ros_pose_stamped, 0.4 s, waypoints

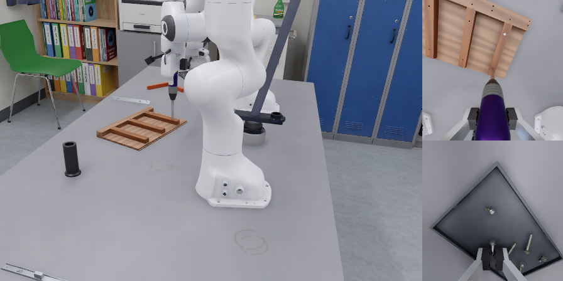R 411 -742 16, 0 0 -100, 100 -4 0, 6. L 324 -53 189, -1 1 -100, 0 -100 -1, 35. Camera -71 1325 632, 15 -89 -44, -98 -19 5
right_pose: {position: {x: 0.4114, y: -0.7421, z: 0.0161}, orientation: {x: -0.722, y: -0.691, z: -0.003, w: 0.000}}
right_gripper: {position: 0.0062}
left_pose: {position: {x: 0.3239, y: -0.0533, z: 0.1891}, orientation: {x: -1.000, y: 0.000, z: 0.004, w: 0.003}}
left_gripper: {position: 0.0352}

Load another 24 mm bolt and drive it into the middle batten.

right_gripper: {position: 0.0081}
left_pose: {position: {x: 0.3229, y: -0.0527, z: 0.1850}, orientation: {x: -1.000, y: 0.000, z: 0.008, w: 0.002}}
left_gripper: {position: 0.0002}
